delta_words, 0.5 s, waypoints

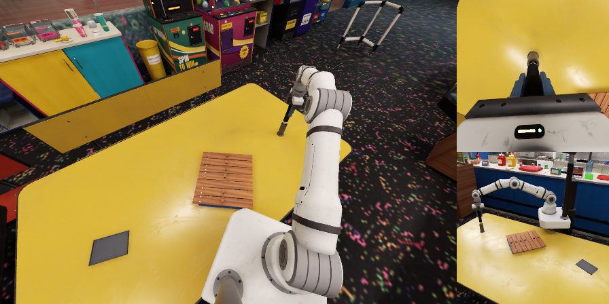R 359 595 702, 0 100 0, -8 0 -100, 30. Base. Head 22 55. Camera 785, 0 82 57, 100 0 0

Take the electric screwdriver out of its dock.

R left 1 up 78 close 30 B500500500 E500500
